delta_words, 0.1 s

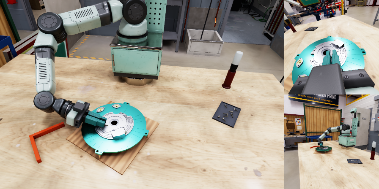R -138 526 481, 95 27 -18, -19 1 -98, 8. Camera 600, 2 62 78, 100 -3 0

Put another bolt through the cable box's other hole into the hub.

R left 1 up 12 away 1 tipaway 0 close 8
